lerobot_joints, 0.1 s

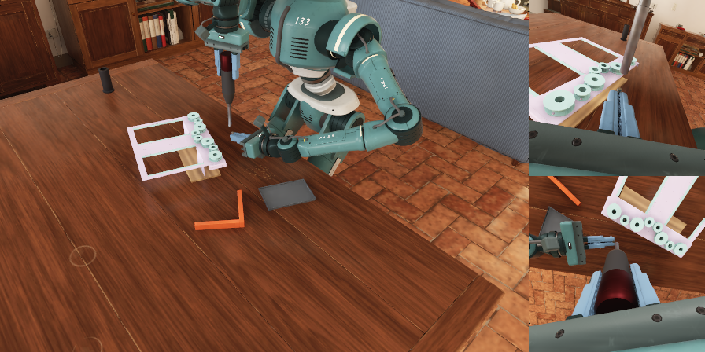R joints 111 2 -84 79 -70 100 57, 410 65 1076, 0 0 -100, 39 -92 0, 38. L joints 60 63 -91 112 -14 26 -108, 406 85 871, 17 -96 -23, -98 -18 1, 2. Torso joints 334. Base. Camera 1015 897 1554, -52 -57 -64, -75 66 2
{"right_j1.pos": 111.2, "right_j2.pos": 2.1, "right_j3.pos": -83.9, "right_j4.pos": 78.7, "right_j5.pos": -70.3, "right_j6.pos": 100.5, "right_j7.pos": 57.0, "right_grip.pos": 34, "left_j1.pos": 60.1, "left_j2.pos": 63.1, "left_j3.pos": -91.0, "left_j4.pos": 111.9, "left_j5.pos": -14.0, "left_j6.pos": 26.5, "left_j7.pos": -107.7, "left_grip.pos": 1, "t1.pos": 334.2, "forward.pos": 0.0, "left.pos": 0.0, "turn_left.pos": 0.0}

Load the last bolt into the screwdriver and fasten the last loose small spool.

{"right_j1.pos": 110.8, "right_j2.pos": 1.4, "right_j3.pos": -84.2, "right_j4.pos": 78.6, "right_j5.pos": -70.6, "right_j6.pos": 99.9, "right_j7.pos": 57.3, "right_grip.pos": 25, "left_j1.pos": 60.0, "left_j2.pos": 63.1, "left_j3.pos": -90.9, "left_j4.pos": 111.9, "left_j5.pos": -14.0, "left_j6.pos": 26.5, "left_j7.pos": -107.8, "left_grip.pos": 0, "t1.pos": 334.3, "forward.pos": 0.0, "left.pos": 0.0, "turn_left.pos": 0.0}
